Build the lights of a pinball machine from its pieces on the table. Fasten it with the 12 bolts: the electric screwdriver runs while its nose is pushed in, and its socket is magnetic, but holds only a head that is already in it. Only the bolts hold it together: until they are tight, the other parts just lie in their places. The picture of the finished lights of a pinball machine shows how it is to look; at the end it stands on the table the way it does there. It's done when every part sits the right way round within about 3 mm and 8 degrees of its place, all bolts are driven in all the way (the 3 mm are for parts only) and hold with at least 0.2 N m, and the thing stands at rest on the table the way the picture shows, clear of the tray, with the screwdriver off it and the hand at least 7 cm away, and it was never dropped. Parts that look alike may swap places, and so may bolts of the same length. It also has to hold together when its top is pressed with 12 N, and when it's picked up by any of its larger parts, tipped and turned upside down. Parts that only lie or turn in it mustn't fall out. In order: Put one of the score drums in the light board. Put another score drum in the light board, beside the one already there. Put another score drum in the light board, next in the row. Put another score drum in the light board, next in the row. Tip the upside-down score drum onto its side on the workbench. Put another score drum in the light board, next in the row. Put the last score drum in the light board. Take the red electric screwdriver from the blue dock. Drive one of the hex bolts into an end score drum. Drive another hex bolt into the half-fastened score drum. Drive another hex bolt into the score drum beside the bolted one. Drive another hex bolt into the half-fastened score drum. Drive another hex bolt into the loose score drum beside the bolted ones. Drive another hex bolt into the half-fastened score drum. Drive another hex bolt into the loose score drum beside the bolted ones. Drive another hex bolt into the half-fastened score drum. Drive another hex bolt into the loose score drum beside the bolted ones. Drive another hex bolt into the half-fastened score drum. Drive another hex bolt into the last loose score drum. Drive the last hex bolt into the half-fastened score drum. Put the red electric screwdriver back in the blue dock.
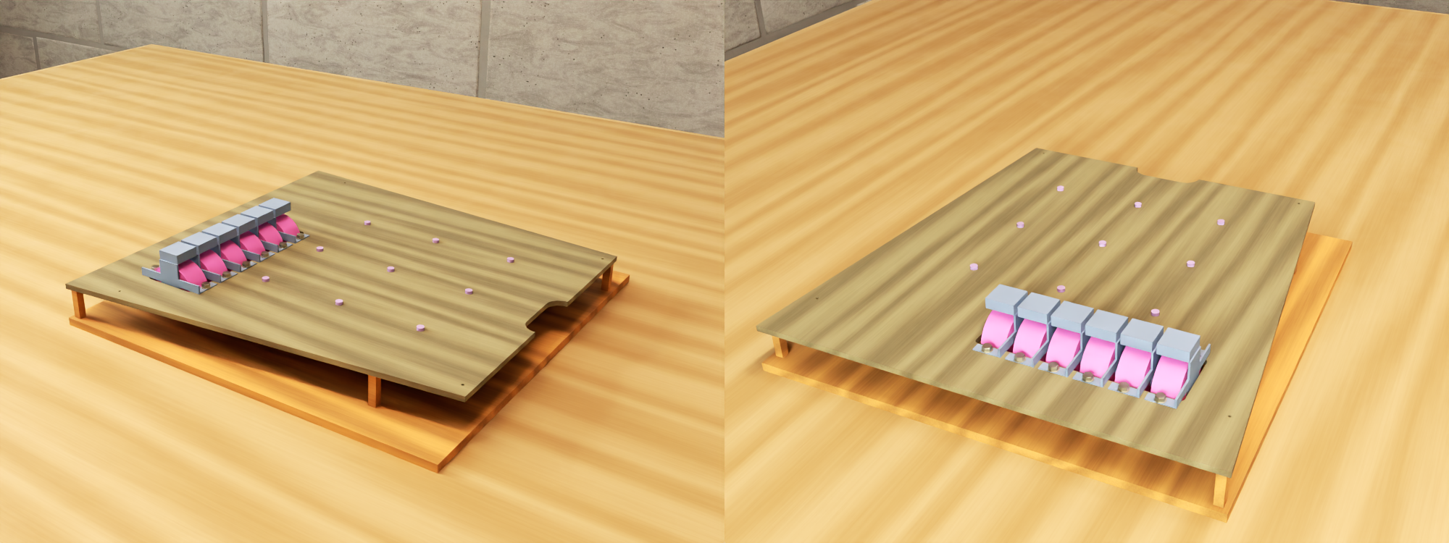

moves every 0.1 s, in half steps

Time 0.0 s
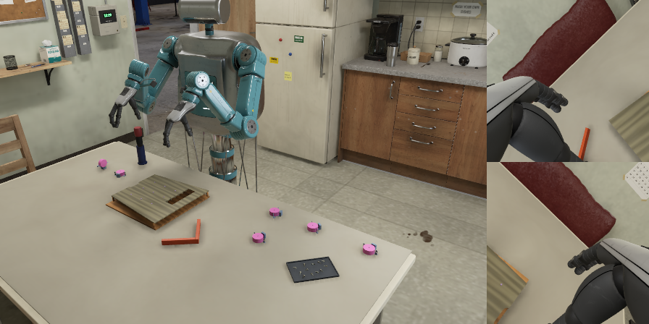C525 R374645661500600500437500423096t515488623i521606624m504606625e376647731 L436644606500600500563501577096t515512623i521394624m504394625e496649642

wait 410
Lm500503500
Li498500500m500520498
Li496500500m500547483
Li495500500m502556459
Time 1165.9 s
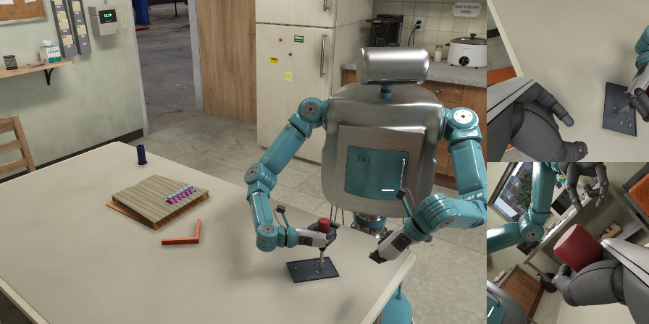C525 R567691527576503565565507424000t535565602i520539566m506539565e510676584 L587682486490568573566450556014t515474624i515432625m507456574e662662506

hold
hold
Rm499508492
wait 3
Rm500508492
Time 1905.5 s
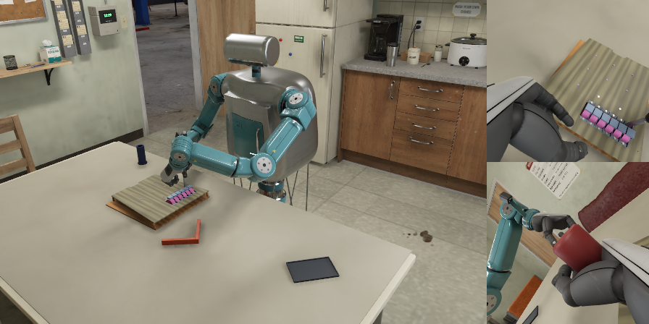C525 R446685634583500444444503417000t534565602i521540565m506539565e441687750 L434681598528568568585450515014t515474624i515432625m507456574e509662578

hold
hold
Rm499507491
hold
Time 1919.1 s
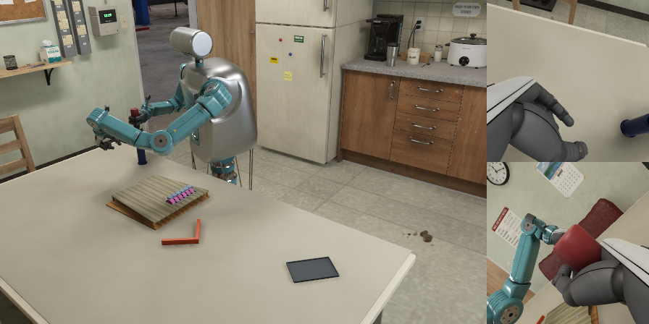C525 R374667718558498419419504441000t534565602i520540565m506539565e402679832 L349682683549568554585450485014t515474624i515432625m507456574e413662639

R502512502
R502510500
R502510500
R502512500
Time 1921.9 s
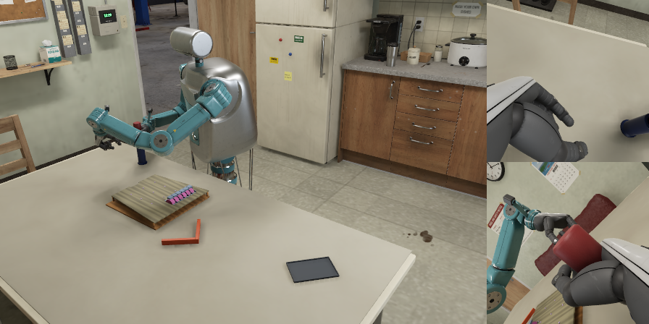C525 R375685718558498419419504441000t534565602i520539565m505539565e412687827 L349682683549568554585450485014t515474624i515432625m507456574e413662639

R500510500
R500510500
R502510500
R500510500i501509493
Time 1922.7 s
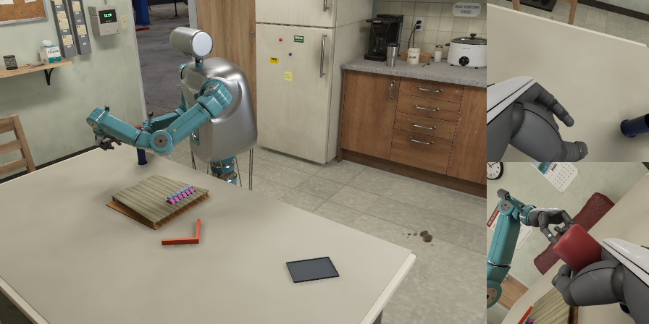C525 R375690718559498419419504441000t534565602i520540565m506539565e415688825 L349682683549568554585450485014t515474624i515432625m507456574e413662639

R500512500
R500510500
R500498500
R500496502
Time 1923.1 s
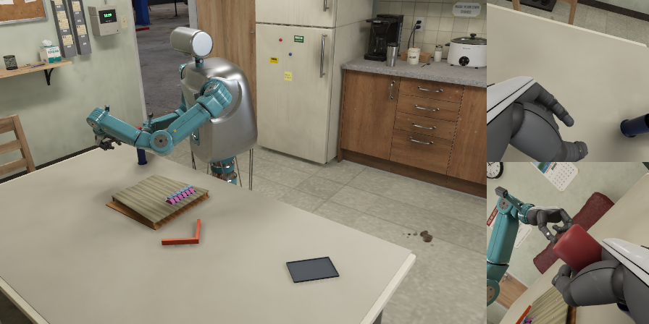C525 R375691718559498419419504441000t534565602i520540565m506539565e415689824 L349682683549568554585450485014t515474624i515432625m507456574e413662639

Rm499507492
hold
hold
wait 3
R500500500500500500500i500502498m501501499
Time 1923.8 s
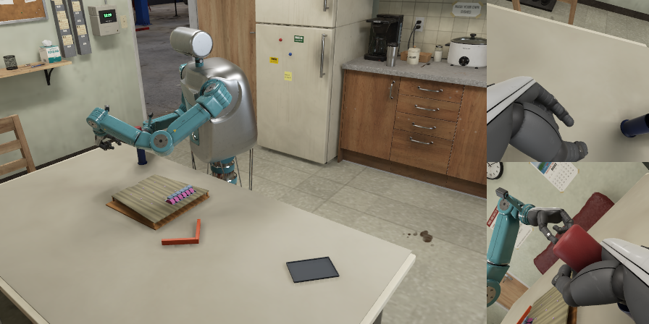C525 R375690718559498419419504441000t534565602i520539566m505539565e415689824 L349682683549568554585450485014t515474624i515432625m507456574e413662639

Rt500498503i500499505m501500501
Rt499486513i500498527m500498512
Rt492456523i502520552m499517543
Rt486441520i503557554m499545555
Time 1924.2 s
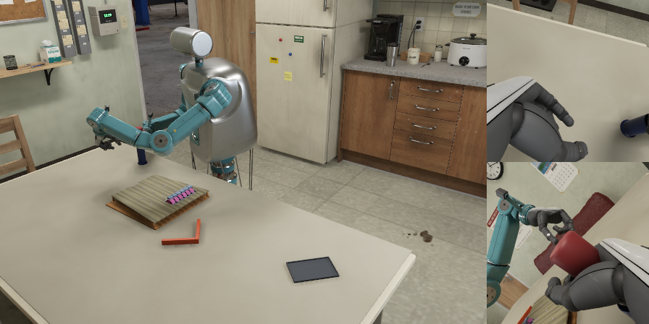C525 R375690718559497419419504441000t532539621i521544607m505542595e415689824 L349682683549568554585450485014t515474624i515432625m507456574e412662639

Rt485445509i503561533m499565543
Rt488464499i499546506m499546518
Rt492479495i498521496m500521502
Rt495489497m500512499
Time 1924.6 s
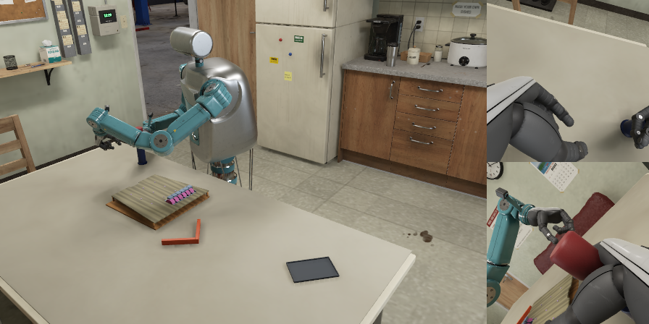C525 R375690718559498419419504441094t517491624i521603625m504597626e415689824 L349682683549568554585450485014t515474624i515432625m507456574e413662639

hold
hold
hold
R495500507
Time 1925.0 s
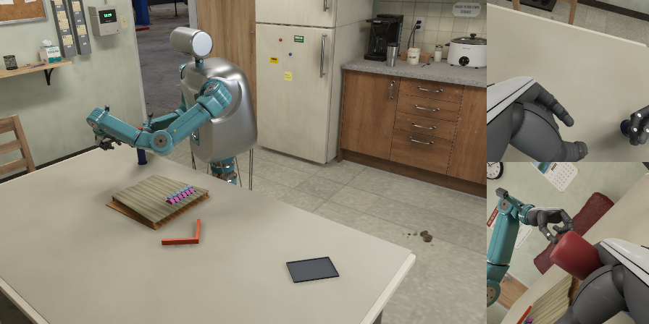C525 R375690718559498419419504441096t515488623i521605624m504606625e415689824 L349682683549568554585450485014t515474624i515432625m507456574e413662639

R485500521
R475498535
R468498540
R467498542
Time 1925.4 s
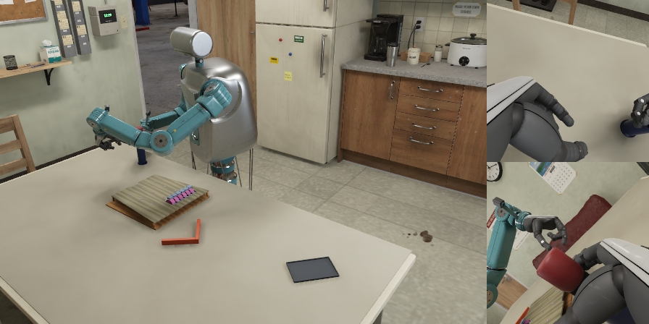C525 R369690725559498419419504441096t515488623i521605624m504606625e414687827 L349682683549568554585450485014t515474624i515432625m507456574e413662639

R467496544
R465492546
R460484551
R460476549
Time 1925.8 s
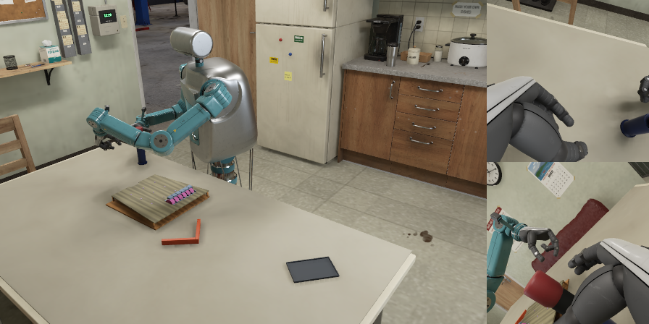C525 R361687736559498419419504441096t515488623i521605624m504606625e412685830 L349682683549568554585450485014t515474624i515432625m507456574e413662639

R465476543
R474484529
R488492514
hold
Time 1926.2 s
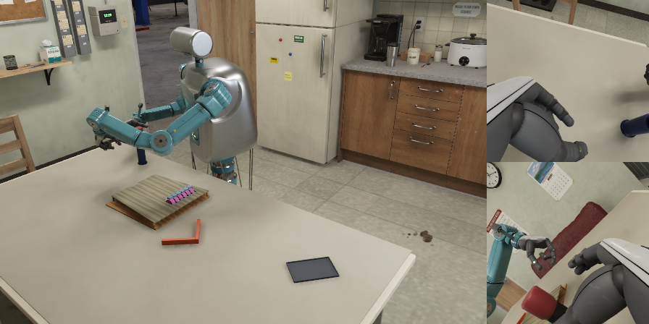C525 R357684741559498419419504441096t515488623i521605624m504606625e410682832 L349682683549568554585450485014t515474624i515432625m507456574e413662639

hold
hold
hold
hold
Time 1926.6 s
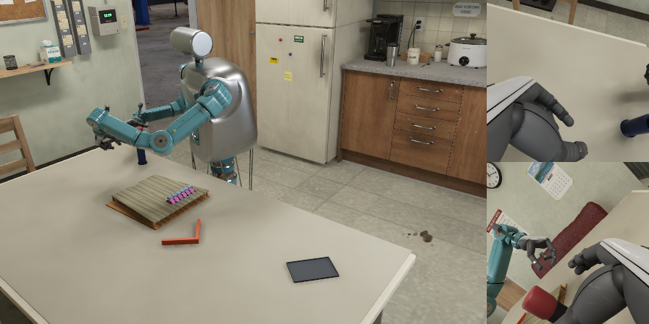C525 R357684741559498419419504441096t515488623i521605624m504606625e410682832 L349682683549568554585450485014t515474624i515432625m507456574e413662639

hold
hold
hold
hold
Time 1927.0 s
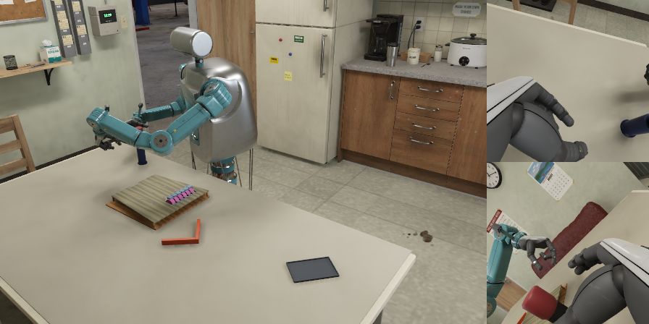C525 R357684741559498419419504441096t515488623i521605624m504606625e410682832 L349682683549568554585450485014t515474624i515432625m507456574e413662639

done
